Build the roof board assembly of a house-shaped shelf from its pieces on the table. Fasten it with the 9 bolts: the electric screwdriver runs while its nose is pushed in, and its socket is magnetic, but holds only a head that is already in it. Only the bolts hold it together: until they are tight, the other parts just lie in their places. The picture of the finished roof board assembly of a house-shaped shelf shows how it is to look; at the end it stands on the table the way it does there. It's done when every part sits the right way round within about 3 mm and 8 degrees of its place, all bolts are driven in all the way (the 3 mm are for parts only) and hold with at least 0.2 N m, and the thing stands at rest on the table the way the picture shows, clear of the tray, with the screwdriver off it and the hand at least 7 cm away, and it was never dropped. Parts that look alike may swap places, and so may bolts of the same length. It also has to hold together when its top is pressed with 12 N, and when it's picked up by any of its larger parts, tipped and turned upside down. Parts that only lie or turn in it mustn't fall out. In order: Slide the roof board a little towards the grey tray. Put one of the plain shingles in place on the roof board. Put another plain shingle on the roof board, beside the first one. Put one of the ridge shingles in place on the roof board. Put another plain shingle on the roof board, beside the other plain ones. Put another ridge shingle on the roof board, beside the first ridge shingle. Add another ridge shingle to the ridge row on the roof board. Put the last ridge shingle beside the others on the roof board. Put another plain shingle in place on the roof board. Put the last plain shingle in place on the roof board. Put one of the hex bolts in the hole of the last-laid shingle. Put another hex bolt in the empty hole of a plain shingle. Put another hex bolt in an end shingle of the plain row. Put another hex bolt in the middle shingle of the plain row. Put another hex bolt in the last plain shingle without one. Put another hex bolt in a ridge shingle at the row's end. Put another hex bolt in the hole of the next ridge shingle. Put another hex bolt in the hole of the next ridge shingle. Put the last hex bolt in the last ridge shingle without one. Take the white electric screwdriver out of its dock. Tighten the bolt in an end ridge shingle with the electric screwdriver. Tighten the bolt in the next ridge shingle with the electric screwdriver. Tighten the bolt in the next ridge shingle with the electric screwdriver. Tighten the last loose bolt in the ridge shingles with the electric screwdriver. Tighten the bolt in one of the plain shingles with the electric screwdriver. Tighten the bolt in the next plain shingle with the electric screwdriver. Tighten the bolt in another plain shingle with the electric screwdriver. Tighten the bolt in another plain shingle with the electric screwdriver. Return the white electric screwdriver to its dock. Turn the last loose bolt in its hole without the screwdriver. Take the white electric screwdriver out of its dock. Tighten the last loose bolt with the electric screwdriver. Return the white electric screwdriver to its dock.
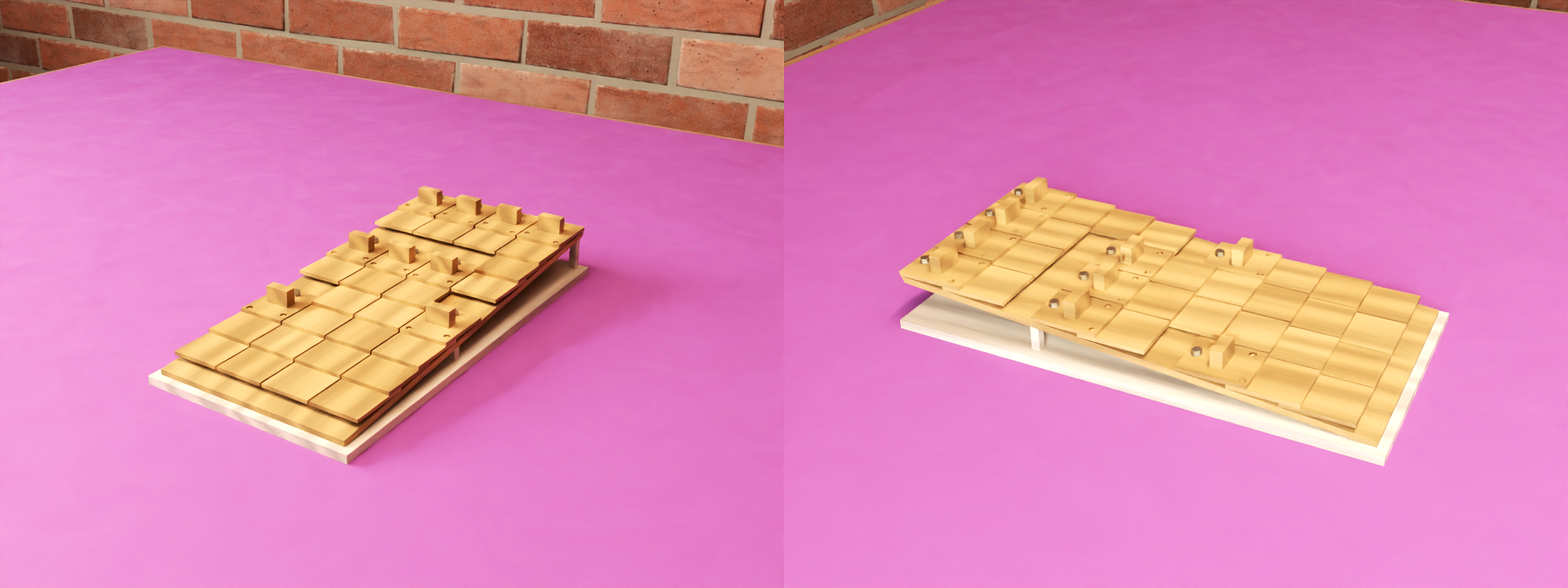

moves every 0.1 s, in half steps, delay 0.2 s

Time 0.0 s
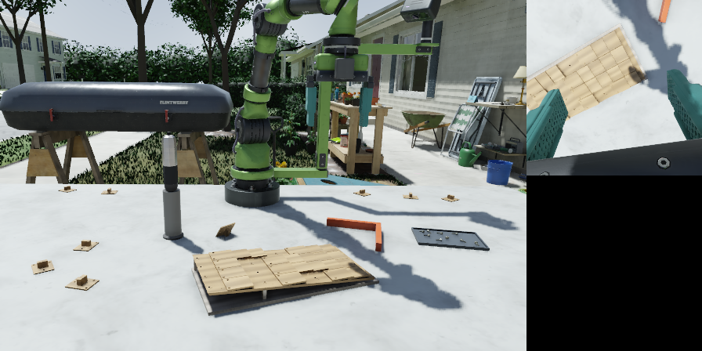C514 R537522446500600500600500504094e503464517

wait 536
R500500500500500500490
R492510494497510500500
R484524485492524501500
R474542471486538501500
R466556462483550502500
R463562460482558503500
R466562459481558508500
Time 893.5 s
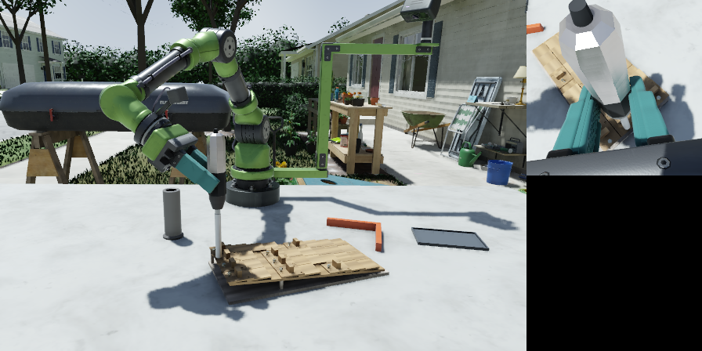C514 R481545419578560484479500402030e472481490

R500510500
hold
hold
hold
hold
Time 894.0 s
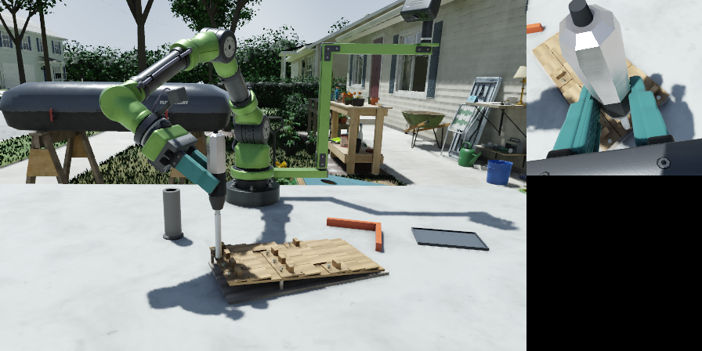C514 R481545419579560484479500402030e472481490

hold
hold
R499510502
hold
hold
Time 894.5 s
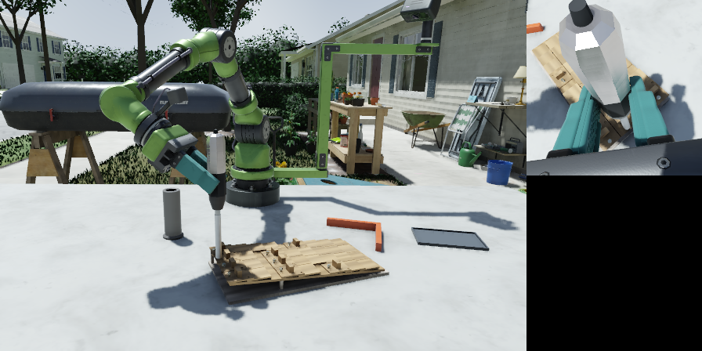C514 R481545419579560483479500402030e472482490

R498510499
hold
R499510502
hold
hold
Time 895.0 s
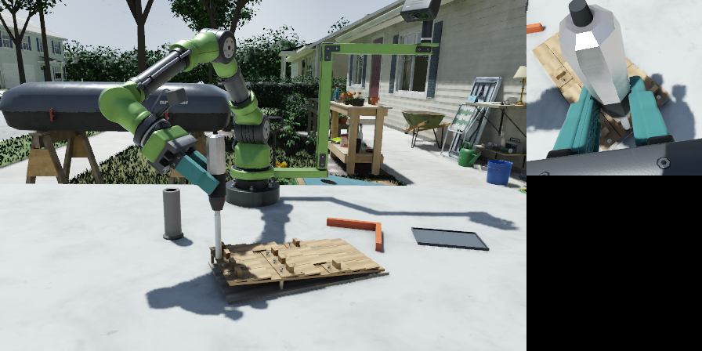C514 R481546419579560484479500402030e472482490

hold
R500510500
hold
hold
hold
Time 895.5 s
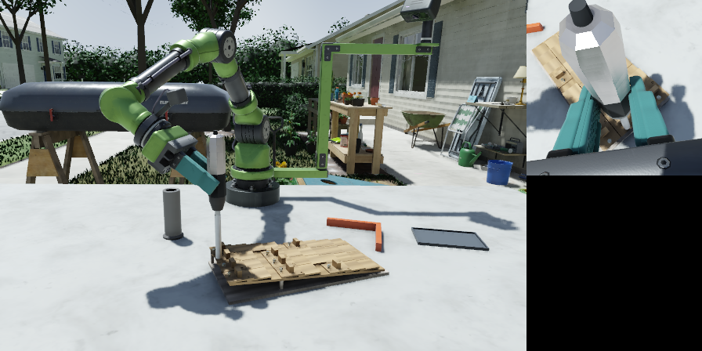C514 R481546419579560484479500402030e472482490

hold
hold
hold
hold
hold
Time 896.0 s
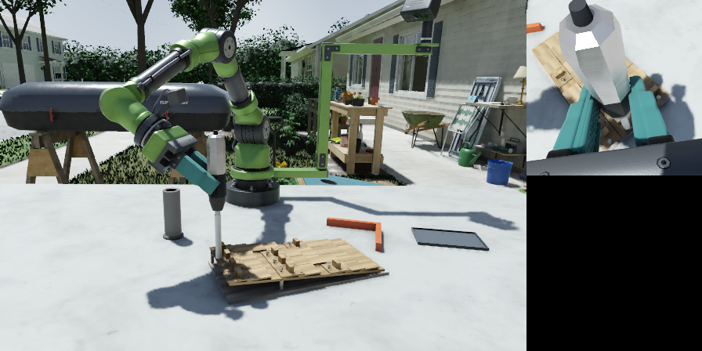C514 R481546419579560484479500402030e472482490

hold
hold
hold
hold
hold
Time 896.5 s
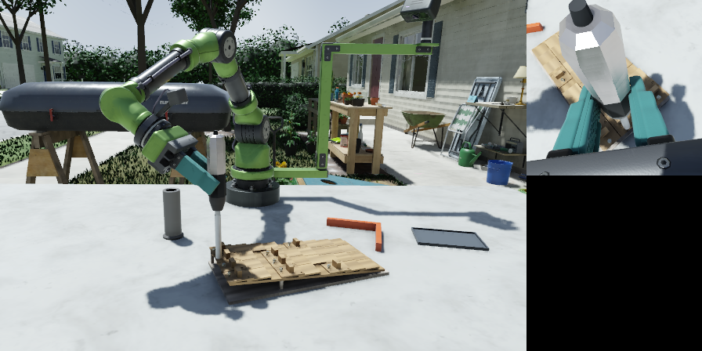C514 R481546419579560484479500402030e472482490

hold
hold
hold
hold
hold
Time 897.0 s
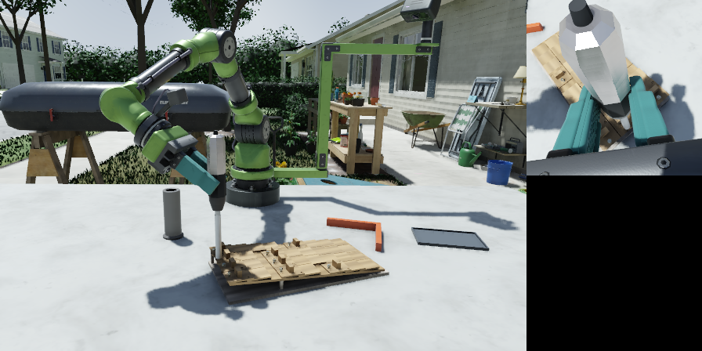C514 R481546419579560484479500402030e472482490

hold
hold
hold
hold
hold
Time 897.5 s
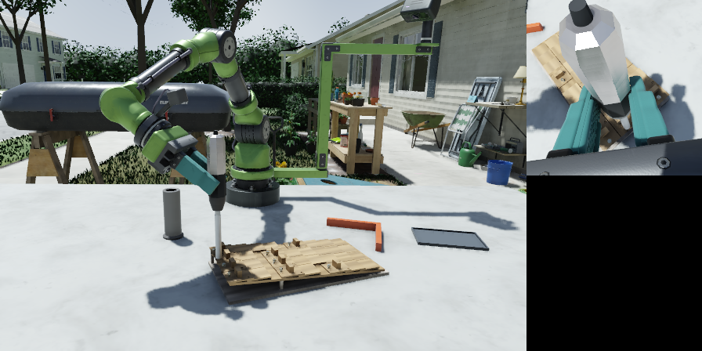C514 R481546419579560484479500402030e472482490

hold
hold
hold
hold
hold
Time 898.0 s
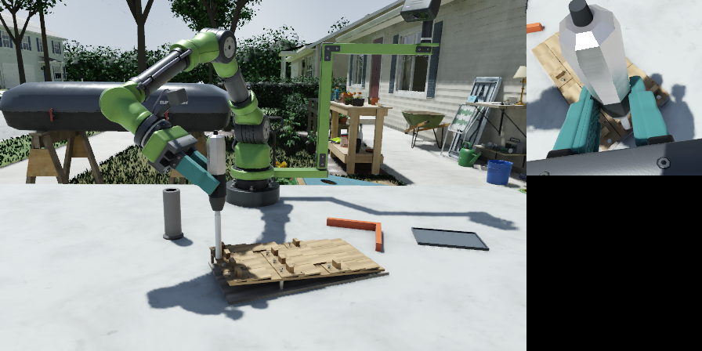C514 R481546419579560484479500402030e472482490

hold
hold
hold
hold
hold
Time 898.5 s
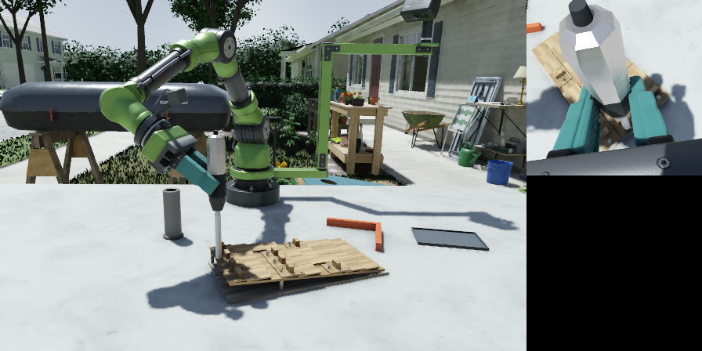C514 R481546419579560484479500402030e472482490

hold
hold
hold
hold
R502504501
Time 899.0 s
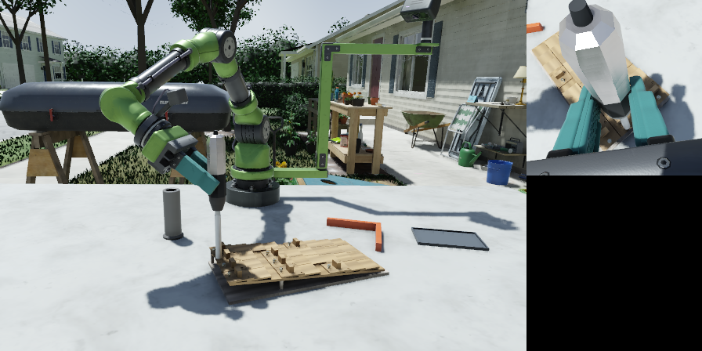C514 R481546419579560484479500402030e472482490

R506496502500500503500
R517498501503500513500
R530504498505500522500
R535504495507500526500
R536506493507500526500
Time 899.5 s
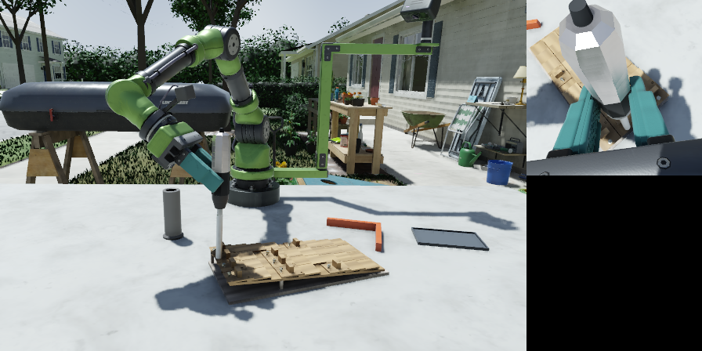C514 R484545418574565484480499402030e475480491

R536506493507500526500
R535506492507500526500
R531506494506500521500
R523504493505500517500
R514498496502500510500
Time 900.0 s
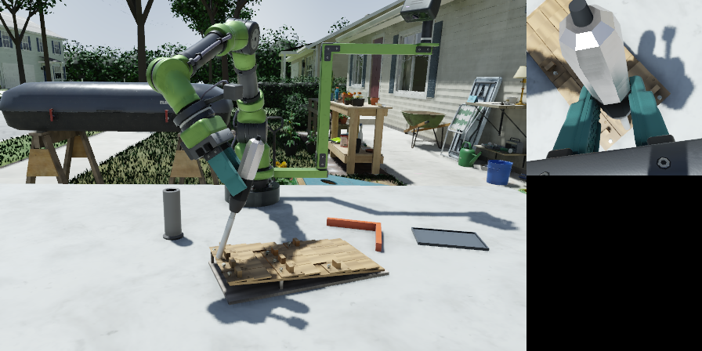C514 R493547416554583489480500402030e486476493

R504494498
R500486500
R498476499
R489464491496500486500
R478456482492500468500
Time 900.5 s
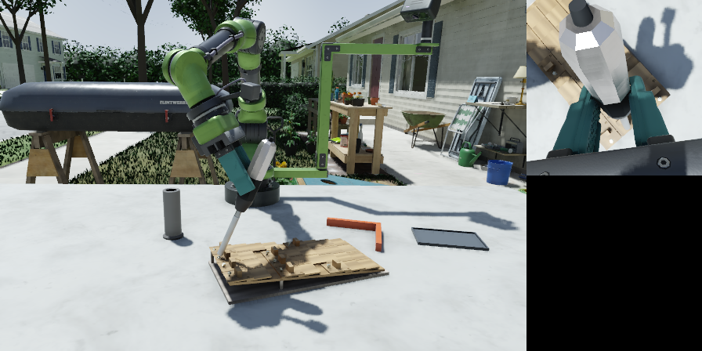C514 R496546416549587490480500402030e490476493

R469462478491500457500
R466476472491500454500
R471494479492500462500
R482510488495500475500
R492510494
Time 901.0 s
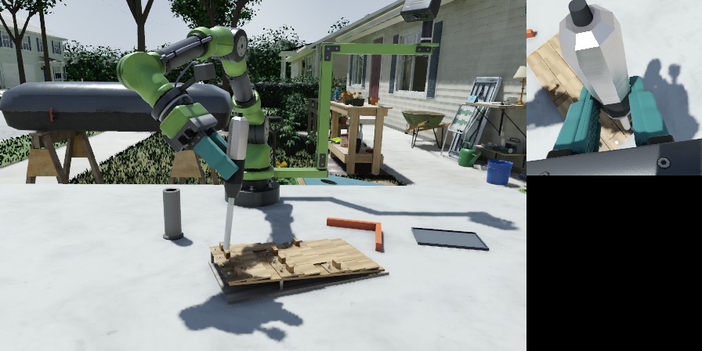C514 R489537410573566485480500402030e479481489

R497504497500502497500
hold
hold
hold
hold
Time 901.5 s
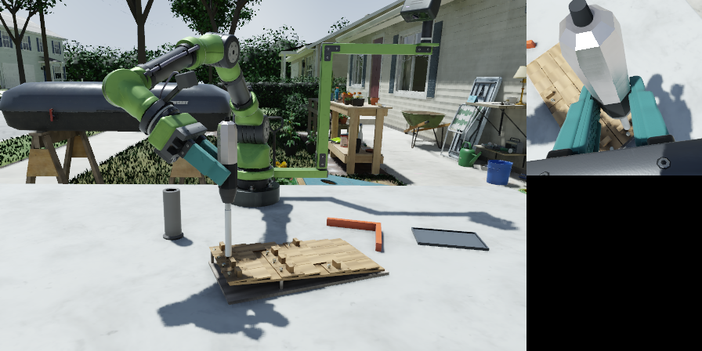C514 R487539409578560483479500402030e475484487

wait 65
R498500499
R497506495506500499500
R495512491512498502500
R493514487513498503500
R493512487510500500500
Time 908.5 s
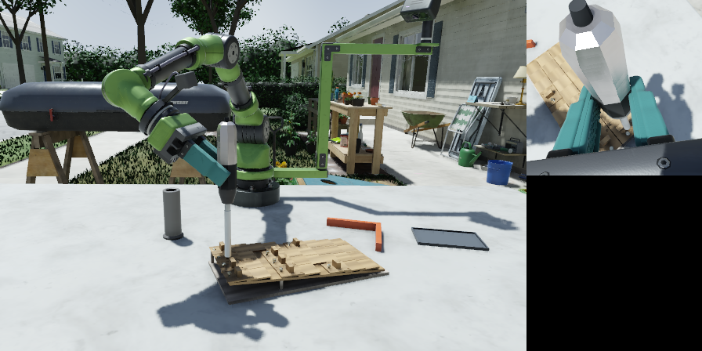C514 R487540409578561484479501402030e474485486

R496508492506502499500
R498504496
hold
hold
hold
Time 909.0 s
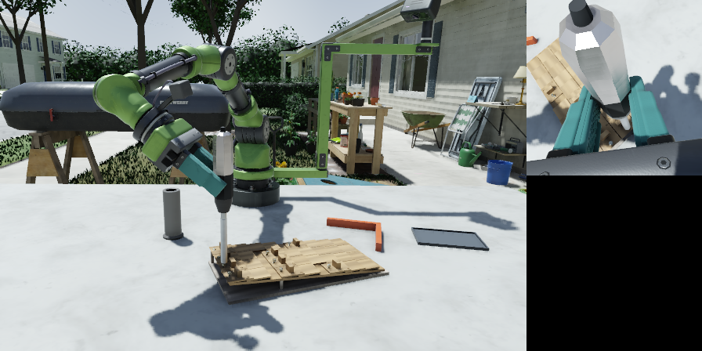C514 R486543406577563489479509403030e473491482

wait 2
R499498502
R500500503
R500502503
R499504502
R497504500
R497508500
R497510500
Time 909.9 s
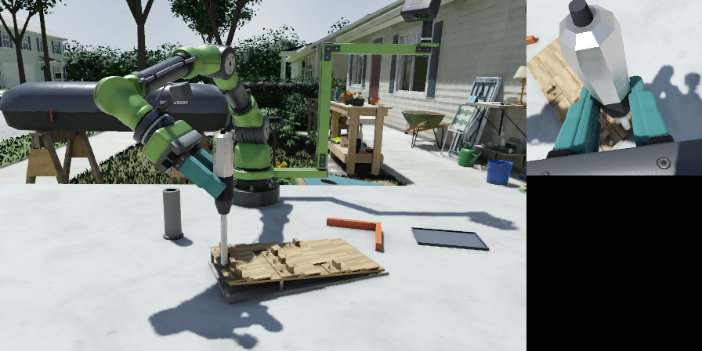C514 R486543407577563489479509403030e473491482

R497512500
R497512500
hold
R499508502
R499508507494500501500
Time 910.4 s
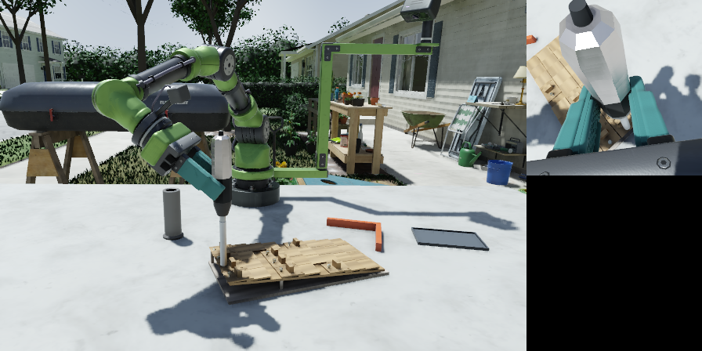C514 R485544407578562489479509403030e473491482

R497508513492500501500
R497508513489500501500
R496510512490500500500
R497510510492498501500
R498512506
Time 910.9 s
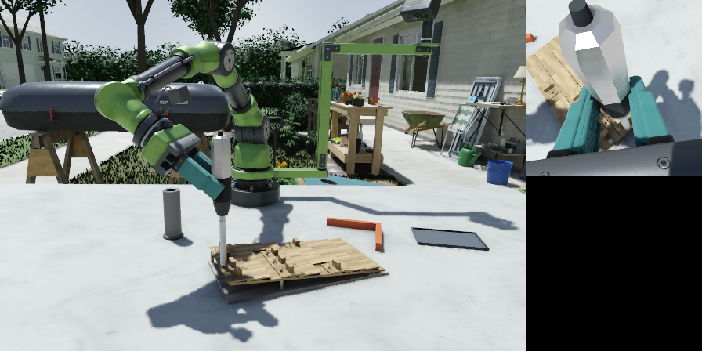C514 R485545409578561486479504402030e473488484

R499512502497500503500
R499510502
hold
hold
hold
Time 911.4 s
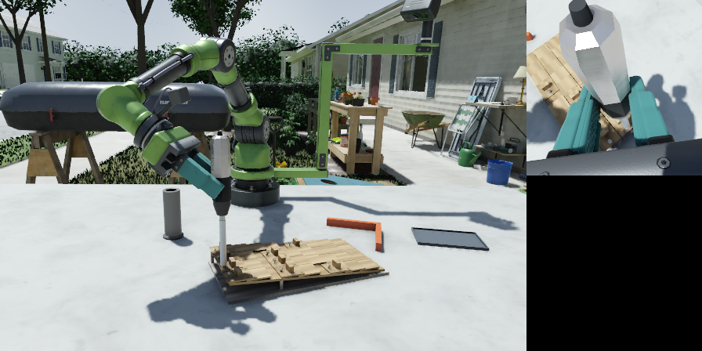C514 R484545410579559484479500402030e472487485

hold
hold
R498510499
R498512499
hold
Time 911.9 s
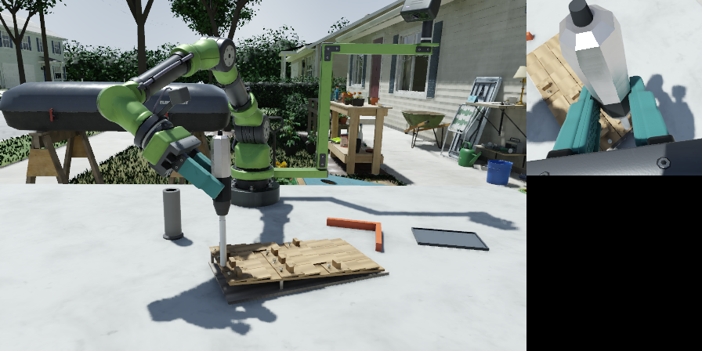C514 R484545410579559484479500402030e472486486

R500512500
hold
hold
R499510502499500502500
hold
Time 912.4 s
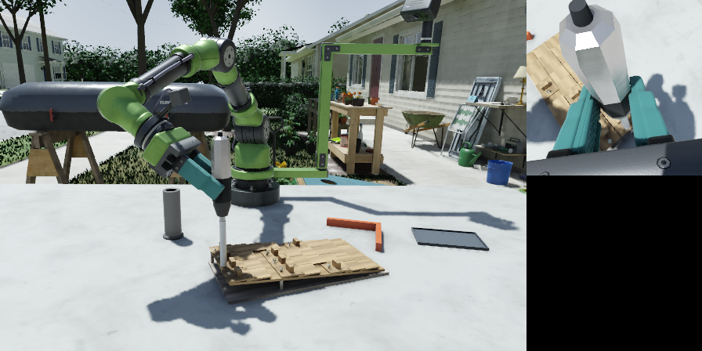C514 R484545410579560484479501402030e473487485

R500510500
hold
hold
hold
hold
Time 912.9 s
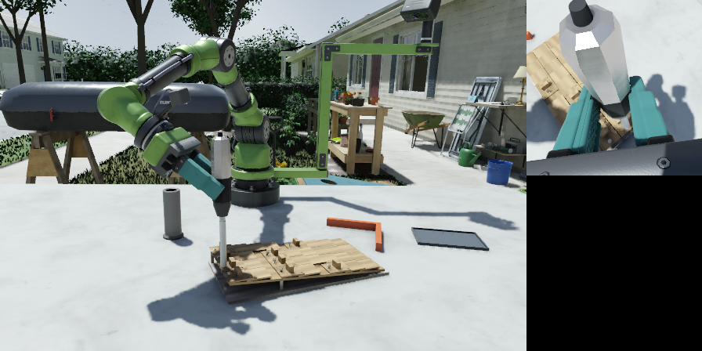C514 R484545410579559484479500402030e472487485

R500510500
hold
R499510502
hold
hold
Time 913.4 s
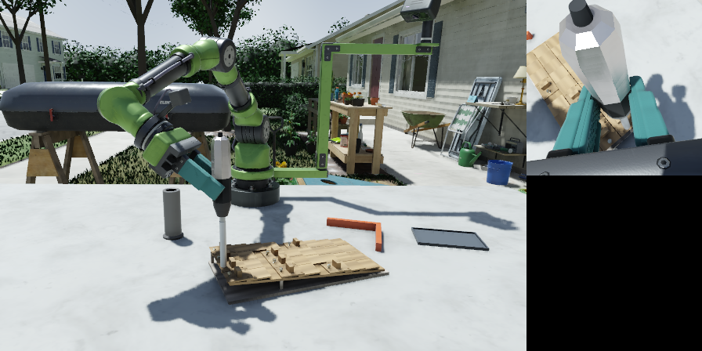C514 R484546410579559484479500402030e473487485

R500510500
hold
hold
hold
R500510500
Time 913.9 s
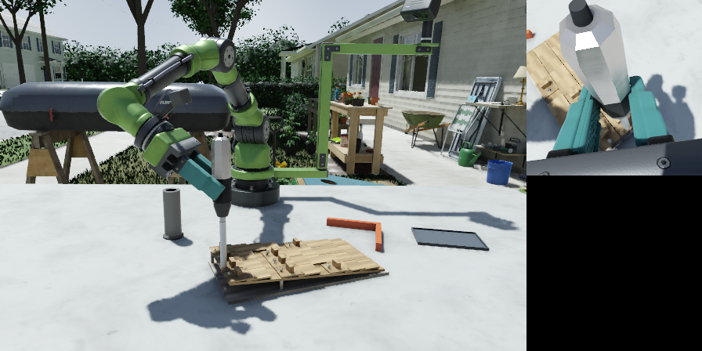C514 R485546410579559484480500402030e472487485

hold
hold
hold
hold
hold
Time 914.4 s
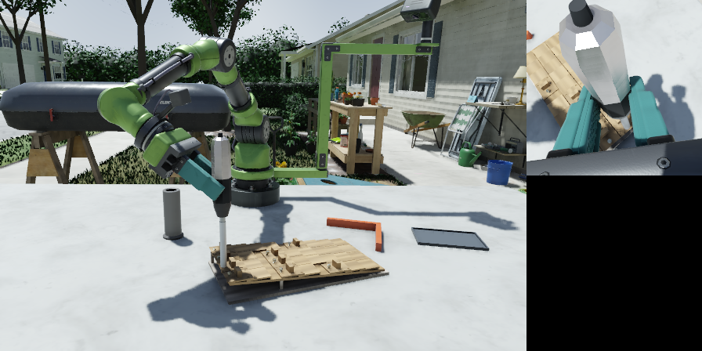C514 R484546410579559484479500402030e472487485

hold
hold
hold
hold
R500510500
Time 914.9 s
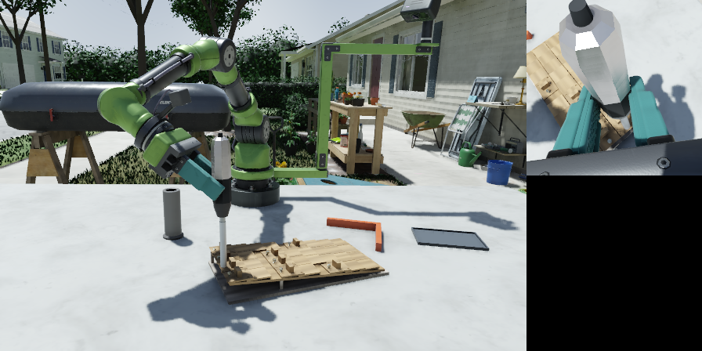C514 R484546410579559484479500402030e473487485

hold
hold
hold
hold
hold
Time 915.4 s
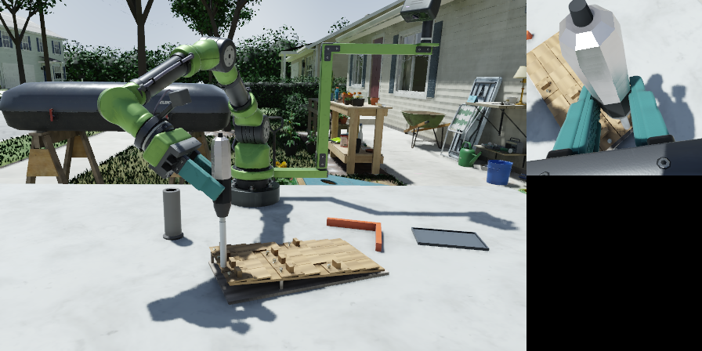C514 R484546410579559484479500402030e473487485

hold
hold
hold
hold
hold
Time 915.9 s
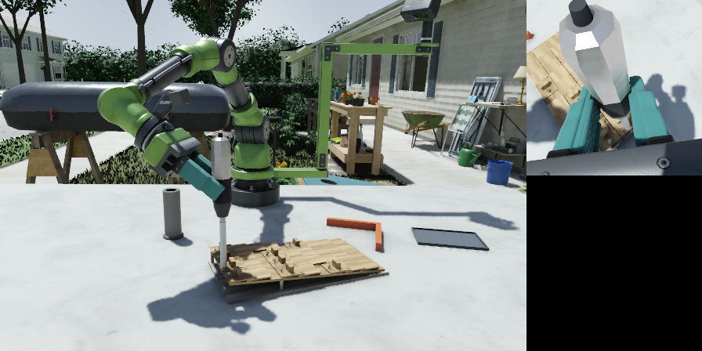C514 R484546410579559484479500402030e473487485

hold
hold
hold
hold
hold
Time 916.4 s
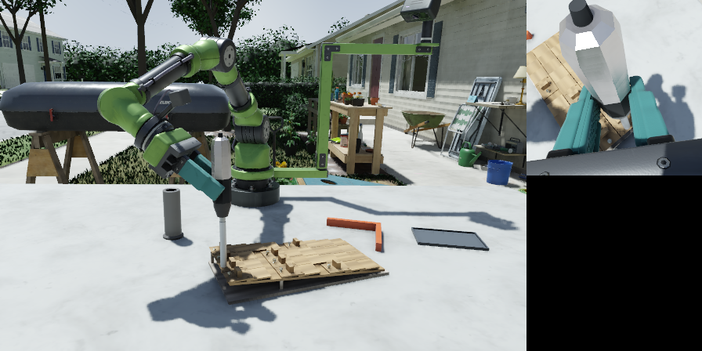C514 R484546410579559484479500402030e473487485

hold
hold
hold
hold
hold
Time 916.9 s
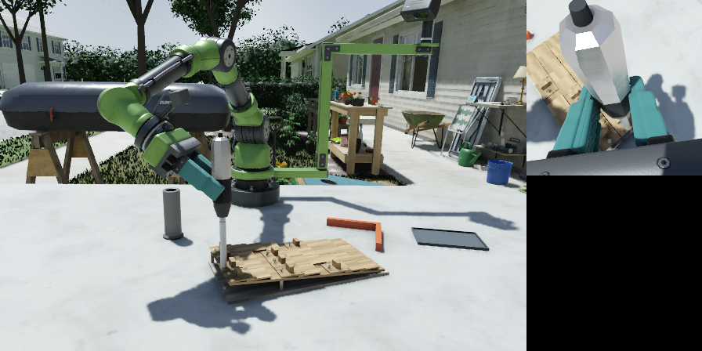C514 R484546410579559484479500402030e473487485

hold
hold
R501508498
R503500500500500503500
R511496499501500508500
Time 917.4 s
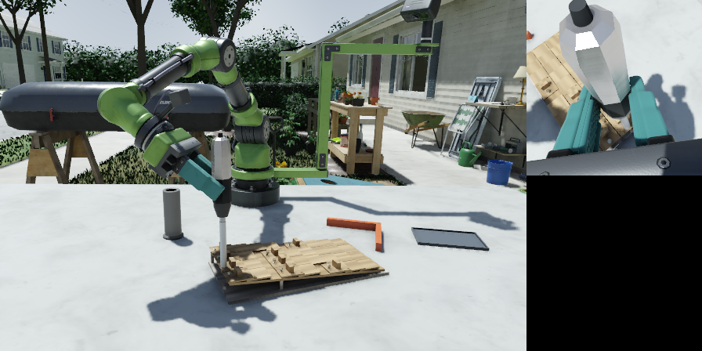C514 R484546410579559484479500402030e473487485

R522498495503500518500
R532502492505500525500
R533504491504500527500
R535504492504500527500
R536506493504500527500
